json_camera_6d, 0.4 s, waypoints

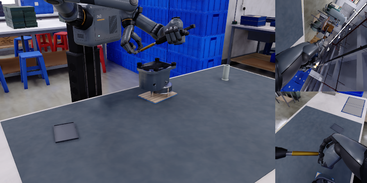R 6 -187 1216, 61 76 22, -65 64 -41, 0, tips 17 39 107, 24 51 109, 6 44 67, -13 41 60. L 141 -287 1061, -40 -50 -77, -3 -83 56, 0, tips 68 -95 79, 24 -33 67, 6 -30 60, -12 -28 54. Base. Camera 613, 0 -92 -39
{"right": {"position": [0.006, -0.187, 1.216], "rotation": [0.459, -0.106, -0.882, -0.650, 0.637, -0.415], "gripper": 0.000, "thumb": [0.017, 0.039, 0.107], "index": [0.024, 0.051, 0.109], "middle": [0.006, 0.044, 0.067], "ring": [-0.013, 0.041, 0.060]}, "left": {"position": [0.141, -0.287, 1.061], "rotation": [0.914, -0.247, -0.322, -0.029, -0.830, 0.557], "gripper": 0.000, "thumb": [0.068, -0.095, 0.079], "index": [0.024, -0.033, 0.067], "middle": [0.006, -0.030, 0.060], "ring": [-0.012, -0.028, 0.054]}, "base": [0.000, 0.000, 0.000]}

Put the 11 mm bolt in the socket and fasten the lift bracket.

{"right": {"position": [0.009, -0.189, 1.220], "rotation": [0.464, 0.028, -0.885, -0.563, 0.781, -0.271], "gripper": 0.000, "thumb": [0.019, 0.042, 0.106], "index": [0.024, 0.047, 0.105], "middle": [0.006, 0.044, 0.067], "ring": [-0.013, 0.040, 0.059]}, "left": {"position": [0.141, -0.287, 1.062], "rotation": [0.913, -0.247, -0.324, -0.030, -0.834, 0.551], "gripper": 0.000, "thumb": [0.067, -0.095, 0.079], "index": [0.024, -0.035, 0.063], "middle": [0.006, -0.034, 0.058], "ring": [-0.012, -0.031, 0.049]}, "base": [0.000, 0.000, 0.000]}
